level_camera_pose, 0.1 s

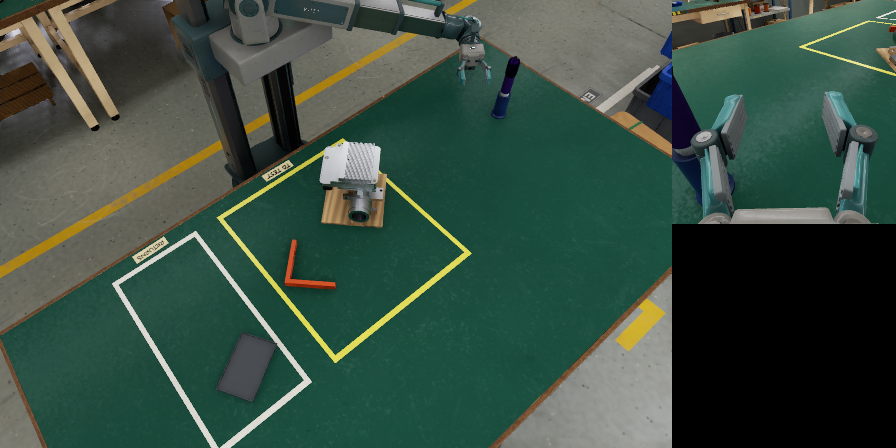R 376 1054 1200, -4 4 -100, -100 3 4, 62. Base. Camera 1185, -4 84 55, 100 5 0
R594763550496504400400503504062 B500500500

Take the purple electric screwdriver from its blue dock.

R608766559508502400400501492062
